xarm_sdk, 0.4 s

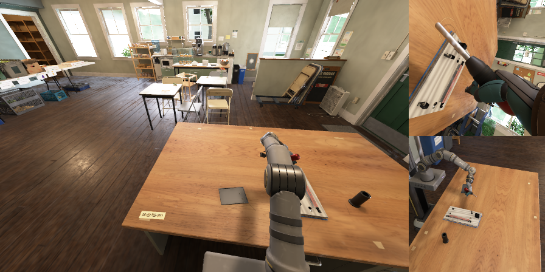R 544 -223 185, -58 -49 -66, 73 -67 -14, 0, tips 31 55 85, 16 30 60, 4 29 59. Base. Camera 27 170 732, 80 11 -60, 13 -99 0
arm.set_servo_cartesian([543.6, -223.1, 185.0, -167.7, 47.8, 56.7])
arm.set_gripper_position(0)
arm.move_thumb(30.7, 54.9, 85.3)
arm.move_index(16.4, 29.8, 59.8)
arm.move_middle(4.3, 28.6, 59.4)
base.move(0.0, 0.0, 0.0)

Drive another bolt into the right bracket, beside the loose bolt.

arm.set_servo_cartesian([509.0, -120.1, 172.2, -159.8, 22.5, 41.2])
arm.move_thumb(29.1, 60.8, 81.6)
arm.move_index(17.5, 37.7, 44.8)
arm.move_middle(4.1, 38.7, 46.5)
base.move(0.0, 0.2, 0.0)
